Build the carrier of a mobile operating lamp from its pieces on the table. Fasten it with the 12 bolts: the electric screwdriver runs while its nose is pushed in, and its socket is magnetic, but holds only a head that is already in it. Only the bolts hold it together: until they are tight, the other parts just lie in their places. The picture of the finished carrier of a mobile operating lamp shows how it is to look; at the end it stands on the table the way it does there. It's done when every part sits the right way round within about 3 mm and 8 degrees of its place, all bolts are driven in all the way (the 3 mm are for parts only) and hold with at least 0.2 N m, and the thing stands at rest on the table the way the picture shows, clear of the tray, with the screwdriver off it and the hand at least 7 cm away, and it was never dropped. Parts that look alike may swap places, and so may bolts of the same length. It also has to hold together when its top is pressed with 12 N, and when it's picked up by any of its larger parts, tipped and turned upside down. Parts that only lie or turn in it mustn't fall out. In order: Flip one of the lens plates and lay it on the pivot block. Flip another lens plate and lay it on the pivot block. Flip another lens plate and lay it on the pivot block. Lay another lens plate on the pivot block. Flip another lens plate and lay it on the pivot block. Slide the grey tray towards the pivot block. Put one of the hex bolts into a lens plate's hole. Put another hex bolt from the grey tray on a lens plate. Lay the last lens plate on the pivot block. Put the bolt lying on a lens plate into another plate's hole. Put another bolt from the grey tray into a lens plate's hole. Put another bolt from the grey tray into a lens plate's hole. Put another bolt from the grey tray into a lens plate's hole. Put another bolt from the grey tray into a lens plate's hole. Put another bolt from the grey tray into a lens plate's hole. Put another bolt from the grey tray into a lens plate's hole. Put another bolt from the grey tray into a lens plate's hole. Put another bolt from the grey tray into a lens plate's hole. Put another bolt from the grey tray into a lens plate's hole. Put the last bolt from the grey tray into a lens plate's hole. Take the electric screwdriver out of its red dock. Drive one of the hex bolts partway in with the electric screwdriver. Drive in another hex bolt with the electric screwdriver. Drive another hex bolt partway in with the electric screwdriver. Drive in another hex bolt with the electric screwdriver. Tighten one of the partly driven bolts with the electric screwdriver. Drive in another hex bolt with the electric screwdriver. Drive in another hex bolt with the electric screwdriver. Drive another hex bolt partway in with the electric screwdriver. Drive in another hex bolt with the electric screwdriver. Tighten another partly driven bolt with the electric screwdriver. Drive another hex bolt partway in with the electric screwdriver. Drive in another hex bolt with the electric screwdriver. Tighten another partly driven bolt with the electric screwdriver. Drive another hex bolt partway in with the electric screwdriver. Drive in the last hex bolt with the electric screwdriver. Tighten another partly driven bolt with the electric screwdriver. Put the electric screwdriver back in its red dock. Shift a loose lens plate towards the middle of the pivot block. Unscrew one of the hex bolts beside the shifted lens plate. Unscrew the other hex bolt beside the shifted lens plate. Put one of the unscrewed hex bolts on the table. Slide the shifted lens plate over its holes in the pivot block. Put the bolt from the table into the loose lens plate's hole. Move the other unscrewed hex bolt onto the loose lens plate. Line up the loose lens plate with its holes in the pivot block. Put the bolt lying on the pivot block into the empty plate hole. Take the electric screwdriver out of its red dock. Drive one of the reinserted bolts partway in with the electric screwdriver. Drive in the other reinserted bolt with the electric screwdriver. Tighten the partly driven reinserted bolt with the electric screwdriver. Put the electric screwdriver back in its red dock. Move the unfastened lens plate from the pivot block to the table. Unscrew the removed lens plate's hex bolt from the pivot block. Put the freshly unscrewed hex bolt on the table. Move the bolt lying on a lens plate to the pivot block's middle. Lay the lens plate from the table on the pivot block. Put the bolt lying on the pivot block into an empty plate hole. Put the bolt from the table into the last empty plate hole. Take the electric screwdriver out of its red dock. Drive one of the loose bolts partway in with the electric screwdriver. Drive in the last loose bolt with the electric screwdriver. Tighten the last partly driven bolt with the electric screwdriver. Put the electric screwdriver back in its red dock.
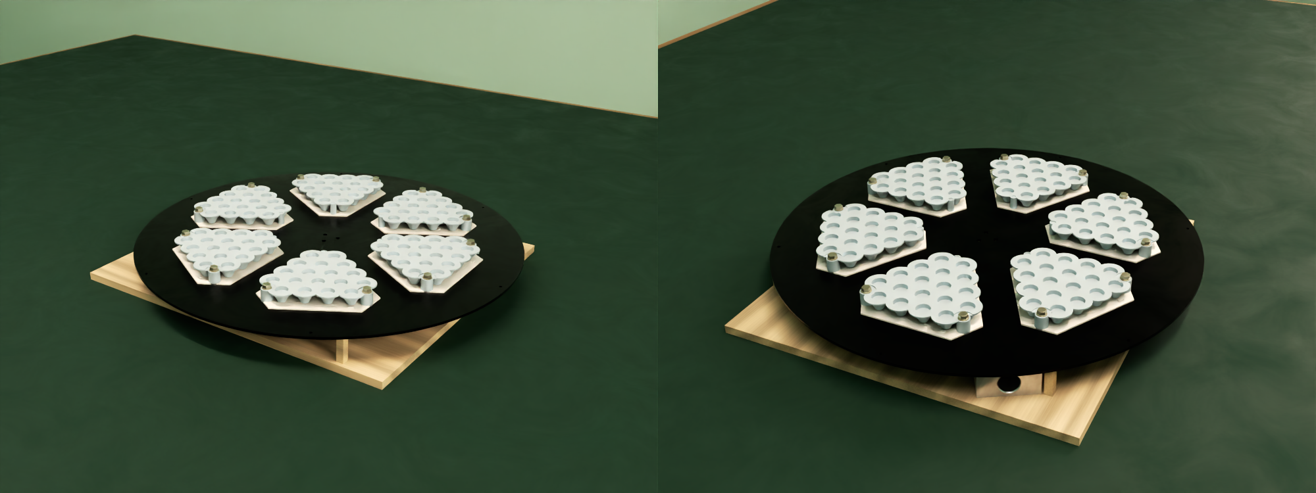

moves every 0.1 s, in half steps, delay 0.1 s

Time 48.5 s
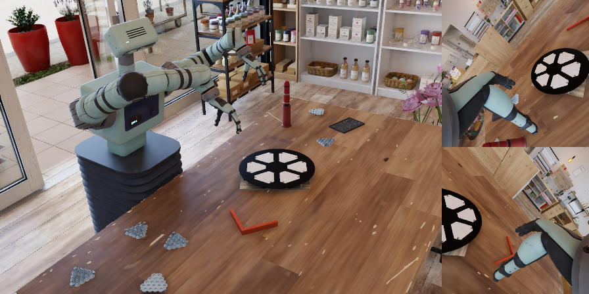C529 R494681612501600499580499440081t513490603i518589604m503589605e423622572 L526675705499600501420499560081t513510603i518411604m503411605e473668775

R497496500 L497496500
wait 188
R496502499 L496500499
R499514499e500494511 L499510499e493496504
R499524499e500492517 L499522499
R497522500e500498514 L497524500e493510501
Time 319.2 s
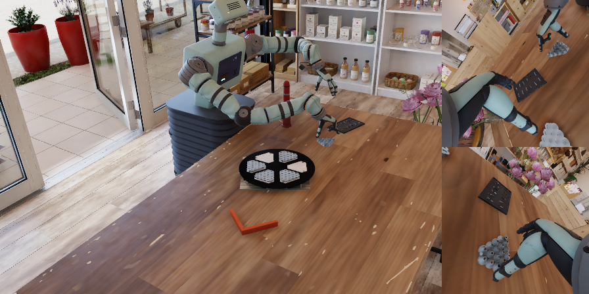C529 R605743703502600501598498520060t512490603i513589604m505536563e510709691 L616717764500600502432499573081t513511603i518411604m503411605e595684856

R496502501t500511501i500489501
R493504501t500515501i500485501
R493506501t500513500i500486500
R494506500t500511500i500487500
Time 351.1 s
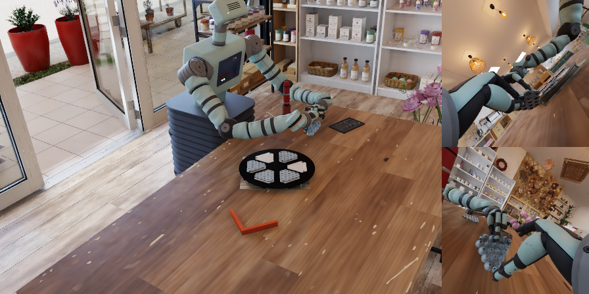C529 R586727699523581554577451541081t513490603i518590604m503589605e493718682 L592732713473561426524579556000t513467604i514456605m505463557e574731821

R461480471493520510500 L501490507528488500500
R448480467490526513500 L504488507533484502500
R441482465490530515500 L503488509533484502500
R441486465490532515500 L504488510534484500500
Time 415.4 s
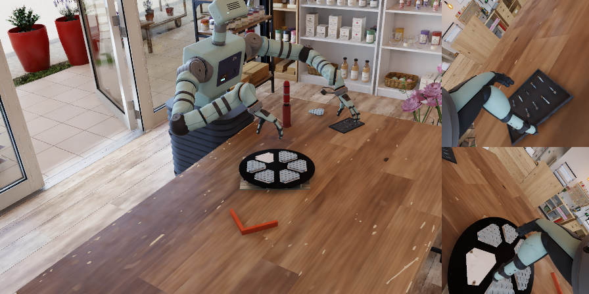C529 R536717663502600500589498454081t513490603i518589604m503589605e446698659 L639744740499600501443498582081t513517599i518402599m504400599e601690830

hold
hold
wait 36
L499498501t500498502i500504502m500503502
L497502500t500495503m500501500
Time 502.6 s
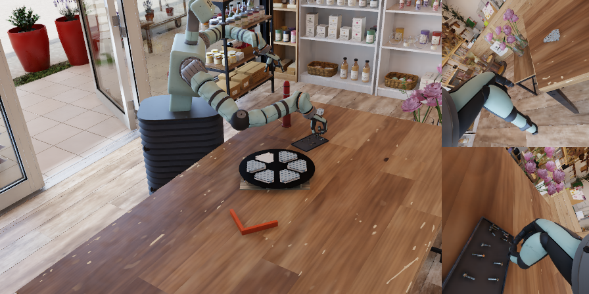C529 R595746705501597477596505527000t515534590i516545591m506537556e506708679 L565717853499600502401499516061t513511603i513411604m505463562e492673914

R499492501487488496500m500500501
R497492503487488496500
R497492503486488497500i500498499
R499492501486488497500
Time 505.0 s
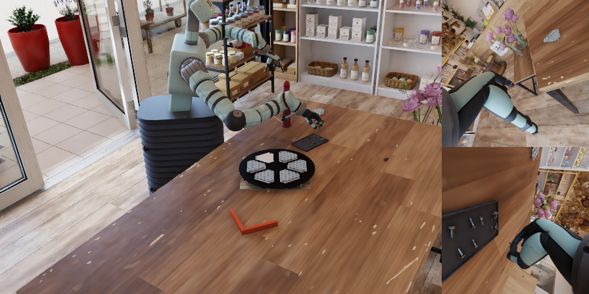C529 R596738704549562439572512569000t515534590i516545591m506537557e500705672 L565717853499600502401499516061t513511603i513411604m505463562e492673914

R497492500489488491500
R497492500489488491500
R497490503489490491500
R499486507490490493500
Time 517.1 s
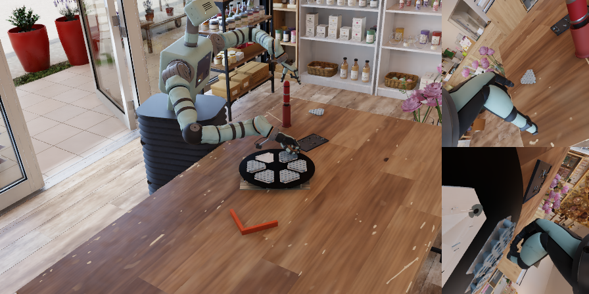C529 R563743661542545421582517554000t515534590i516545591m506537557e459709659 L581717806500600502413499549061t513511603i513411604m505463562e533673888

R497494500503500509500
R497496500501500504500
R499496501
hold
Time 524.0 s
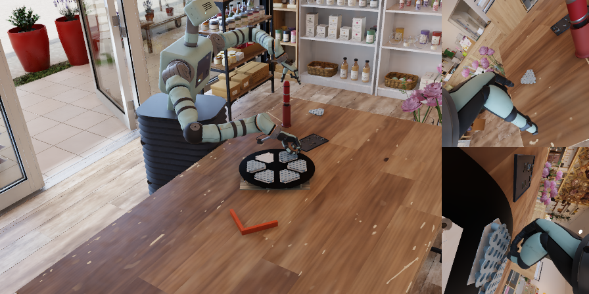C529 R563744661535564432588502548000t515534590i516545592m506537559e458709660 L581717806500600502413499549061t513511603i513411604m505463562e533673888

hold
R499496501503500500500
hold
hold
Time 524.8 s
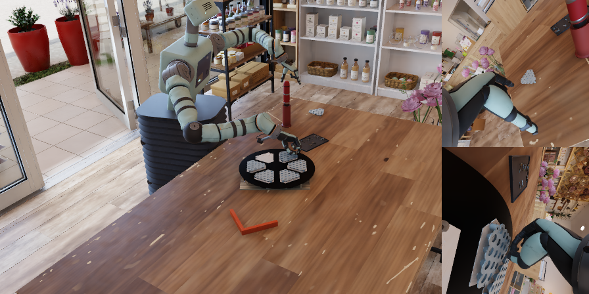C529 R562744661535567434588501548000t515534591i516545592m506537559e458709659 L581717806500600502413499549061t513511603i513411604m505463562e533673888

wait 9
R497498500
hold
R500498500
R500500500
R500502500
R500502497
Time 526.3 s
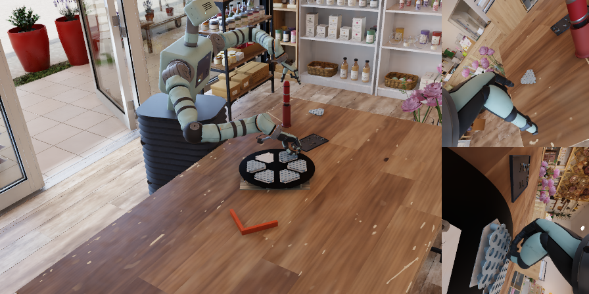C529 R563745661535567434588501548000t515534591i516545592m506537559e458709660 L581717806500600502413499549061t513511603i513411604m505463562e533673888

hold
R500498500
R500498500
R501498499
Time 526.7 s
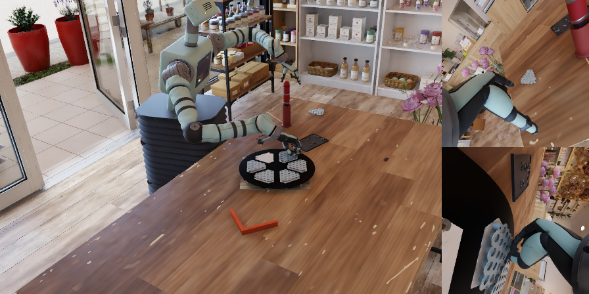C529 R563745660535567434588501548000t515534591i516545592m506537559e459709660 L581717806500600502413499549061t513511603i513411604m505463562e533673888

R501498499
R500498500499500499500
R497500500497500494500
R496500501497500494500
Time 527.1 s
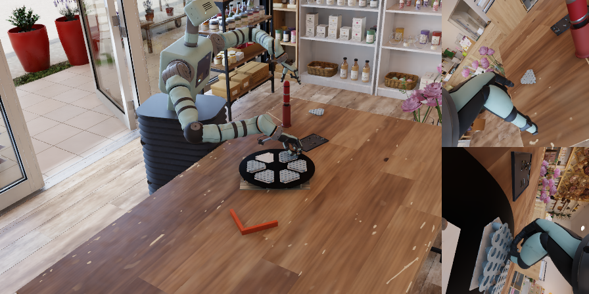C529 R564745660536566434588500548000t515534591i516545592m506537559e458710660 L581717806500600502413499549061t513511603i513411604m505463562e533673888

R496500501497500494500t501502499
hold
hold
hold
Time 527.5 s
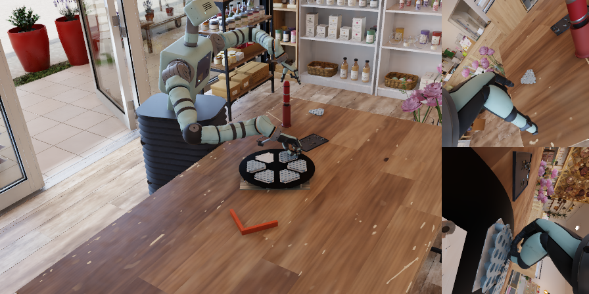C529 R563745660538564433588498548000t514534591i516545592m506537559e458711661 L581717806500600502413499549061t513511603i513411604m505463562e533673888

hold
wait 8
R497498500
R497496500
R497492500
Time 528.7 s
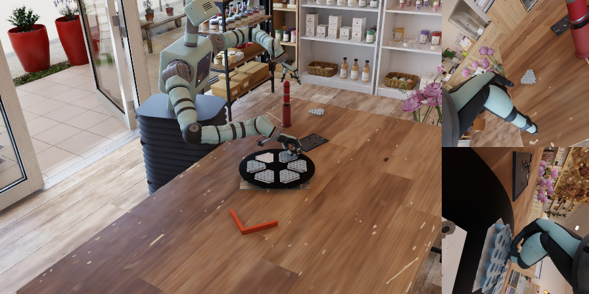C529 R563745660538564433588498548000t514534591i516545592m506537559e457711660 L581717806500600502413499549061t513511603i513411604m505463562e533673888

R497488500501500504500
R496488501503500506500
R497492503503500506500
hold
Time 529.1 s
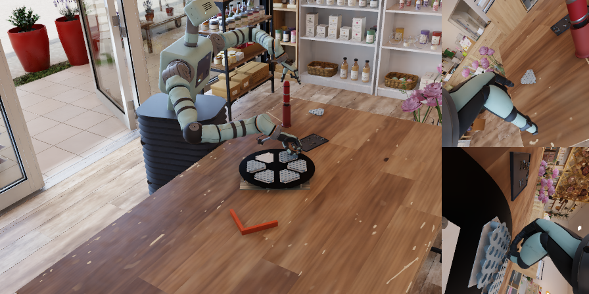C529 R563744660536566434588500548000t515534591i516545592m506537559e458709659 L581717806500600502413499549061t513511603i513411604m505463562e533673888

R499496501501500501500
hold
hold
hold
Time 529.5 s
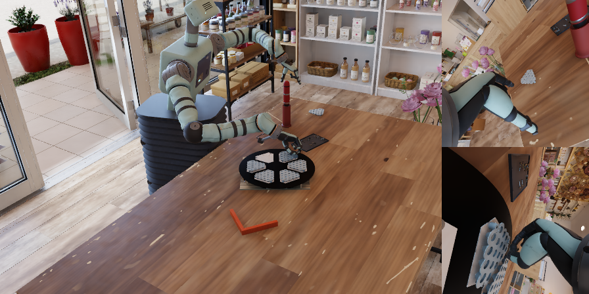C529 R563744661535567434588501548000t515534591i516545592m506537559e459709659 L581717806500600502413499549061t513511603i513411604m505463562e533673888

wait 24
Ri501498498
hold
hold
Ri500498499
hold
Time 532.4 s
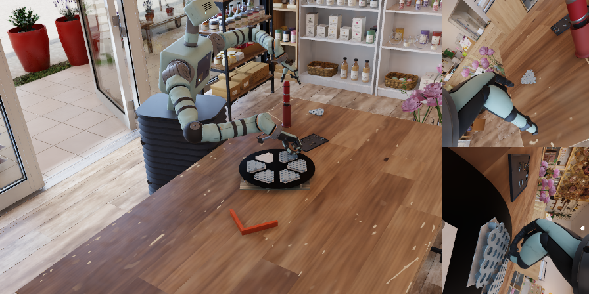C529 R563744661535567434588501548000t515534591i516545591m506537559e459709659 L581717806500600502413499549061t513511603i513411604m505463562e533673888

hold
hold
Rt500502499
hold
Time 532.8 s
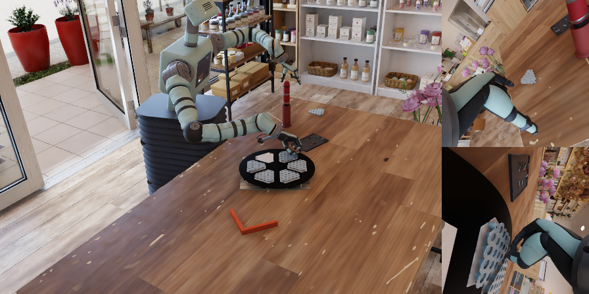C529 R563744661535567434588501548000t515534591i516545591m506537559e459709659 L581717806500600502413499549061t513511603i513411604m505463562e533673888

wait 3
R497492500m500500499
R497486500
R499478499
R499470499500502500500
R496468501500504500500
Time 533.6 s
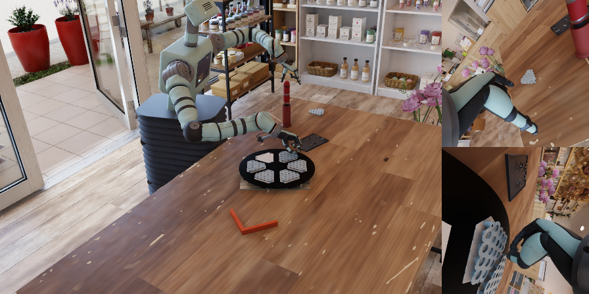C529 R563741660535567434588501548000t515534591i516545591m506537558e459707658 L581717806500600502413499549061t513511603i513411604m505463562e533673888

R493474504500508500500
R490482507499512499500
R489492511499516499500
R487496513499518499500
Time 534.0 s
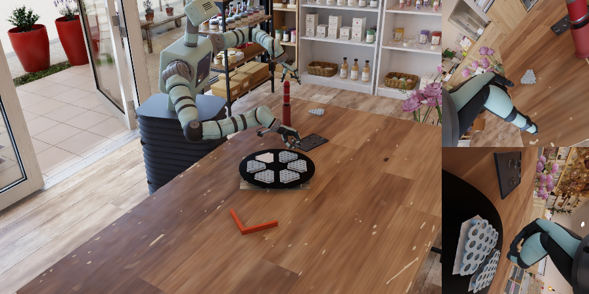C529 R561736661531566432591500541000t515534591i516545591m506537558e459708659 L581717806500600502413499549061t513511603i513411604m505463562e533673888

R486494511499518499500e508514511
R484494510499518499500
R486494511497518500500
R487494513499518499500
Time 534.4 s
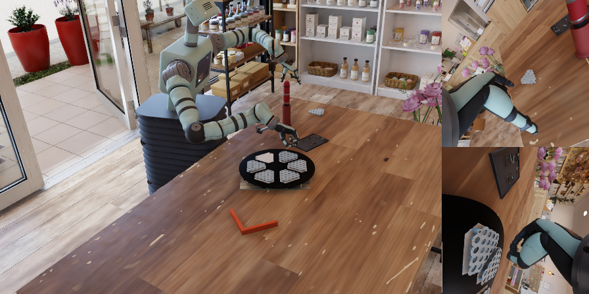C529 R558736664521566428596500528000t515534591i516545591m506537558e461712662 L581717806500600502413499549061t513511603i513411604m505463562e533673888

R489494511499518499500
R489494511499518499500
R487494510499518499500
R487494510497518500500
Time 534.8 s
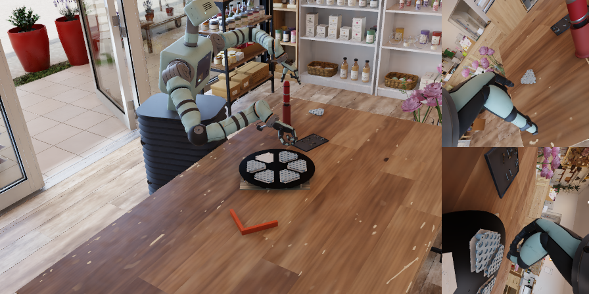C529 R556735666512565425599499515000t515534591i516544591m506537558e463716666 L581717806500600502413499549061t513511603i513411604m505463562e533673888

R486494508497518500500
R486494508499518499500
R487496510499518499500
R487496510499518499500
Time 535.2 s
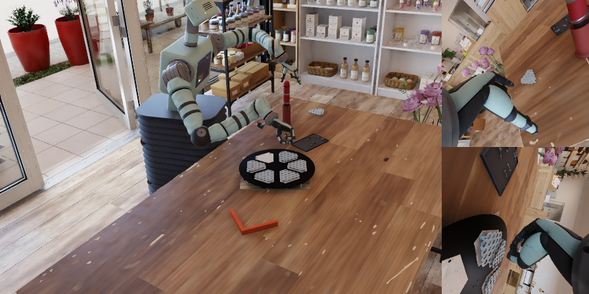C529 R553734668502564423600498501000t515534591i516544591m506537558e465721672 L581717806500600502413499549061t513511603i513411604m505463562e533673888

R486494508500518500500
R486496508499516499500
R489500508497516500500e513510519
R491508506499512501500
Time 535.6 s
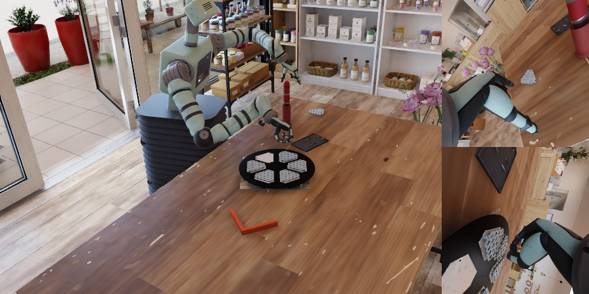C529 R550734670492564423599498488000t515534591i516544591m506537558e468725677 L581717806500600502413499549061t513511603i513411604m505463562e533673888

R494522503500506500500
R496530501
R497528500
R497522500
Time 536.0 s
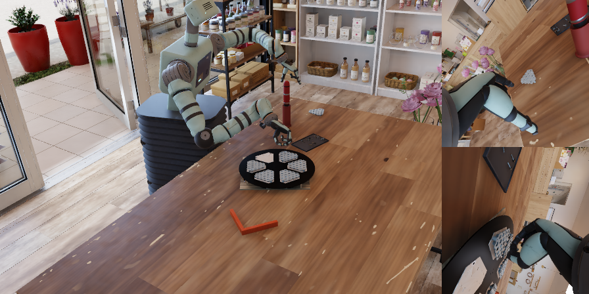C529 R550740671489563423599498483000t515534591i516544591m506537558e467726678 L581717806500600502413499549061t513511603i513411604m505463562e533673888

R499514501
R500508500
R499502499
hold
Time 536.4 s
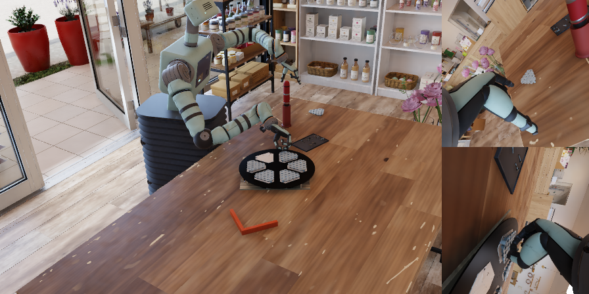C529 R550743671489563423599498484000t515534591i516544591m506537558e466726678 L581717806500600502413499549061t513511603i513411604m505463562e533673888

hold
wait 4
Rt499503498
Ri500499500
hold
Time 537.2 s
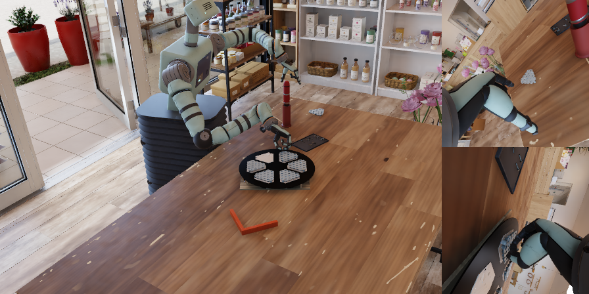C529 R550743671489563423599498484000t515534591i516544591m506537558e466726678 L581717806500600502413499549061t513511603i513411604m505463562e533673888

hold
Rt501502499
Ri500498499
hold
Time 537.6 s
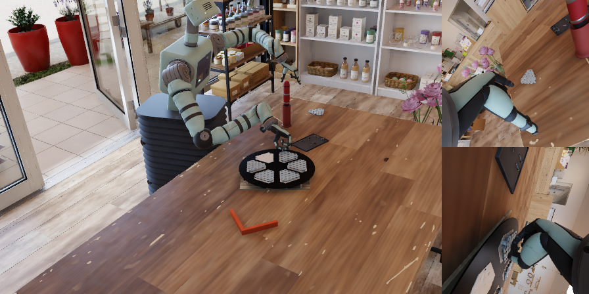C529 R550743671489563423599498484000t514535590i516545592m506537558e466726678 L581717806500600502413499549061t513511603i513411604m505463562e533673888

hold
hold
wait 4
R499498501
R497500503
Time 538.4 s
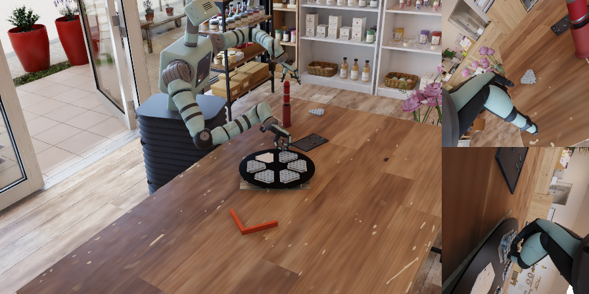C529 R550743671489563423599498484000t514535590i516545592m506537558e466727678 L581717806500600502413499549061t513511603i513411604m505463562e533673888

R494502503
R494504503
R494502503
R494500503
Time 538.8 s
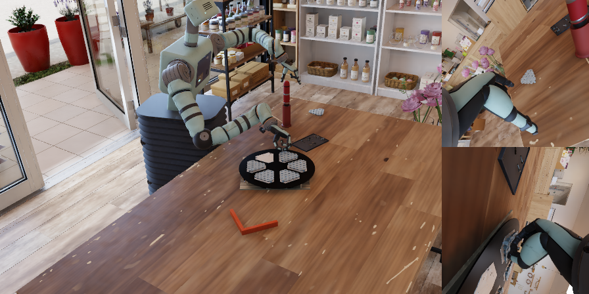C529 R549744672489563423599498484000t514535590i516545592m506537558e465727679 L581717806500600502413499549061t513511603i513411604m505463562e533673888

hold
R499498501
hold
hold
hold
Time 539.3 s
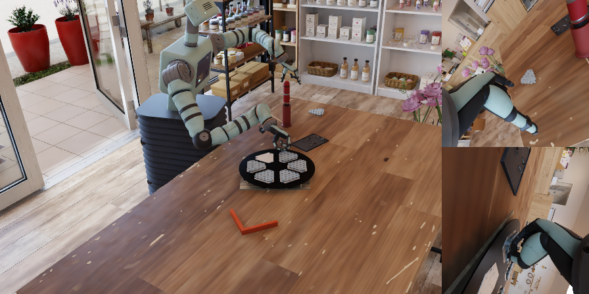C529 R549745672489563423599498484000t514535590i516545592m506537558e465727679 L581717806500600502413499549061t513511603i513411604m505463562e533673888

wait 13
R499498499
hold
R500498500
Ri501497498
R499498499
R500498497
R499498496i500498499
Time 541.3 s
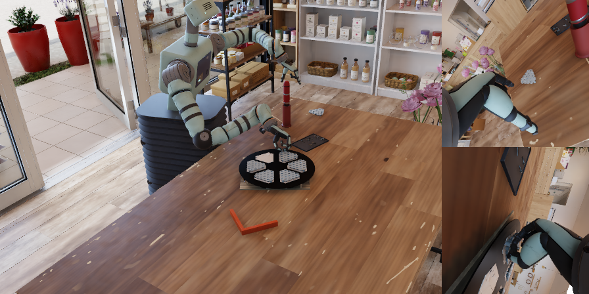C529 R550745672489563423599498484000t515534590i516545591m506537558e466727679 L581717806500600502413499549061t513511603i513411604m505463562e533673888

hold
R499498499499500499500
R499498499497500497500
R497498500493500496500
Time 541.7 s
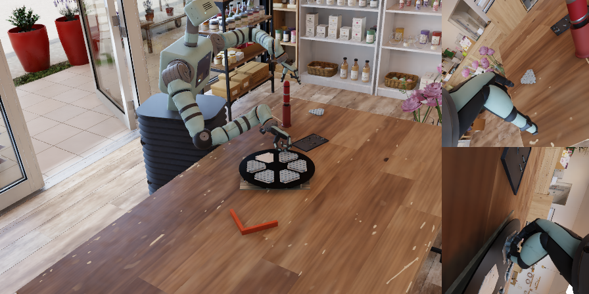C529 R550745671489563423599497484000t515534590i516545592m506537558e465727678 L581717806500600502413499549061t513511603i513411604m505463562e533673888

R497500503489500494500
R497500503487500493500
R496498501487500493500
R496498501489500494500
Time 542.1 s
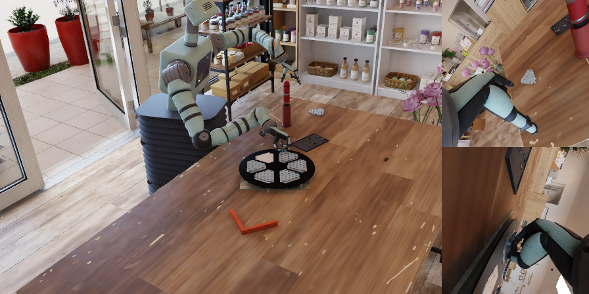C529 R549745671492556417598490484000t514534590i516545592m506537558e464727678 L581717806500600502413499549061t513511603i513411604m505463562e533673888

R499498501493500496500
R499498501496500499500
hold
hold
